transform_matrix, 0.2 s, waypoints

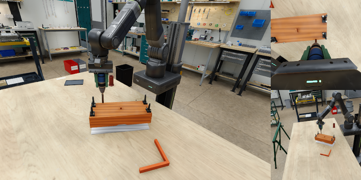R 524 14 232, 0 0 -100, 83 -56 0, 37. Base. Camera 857 570 552, -64 -61 -48, -71 70 7
matrix: 0.556 0.831 -0.002 0.524 0.831 -0.556 -0.001 0.014 -0.002 -0.001 -1.000 0.232; gripper: 0.037
base: 0.000 0.000 0.000

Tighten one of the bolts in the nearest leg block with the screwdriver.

matrix: 0.556 0.831 0.003 0.524 0.831 -0.556 0.004 0.015 0.005 0.000 -1.000 0.228; gripper: 0.027
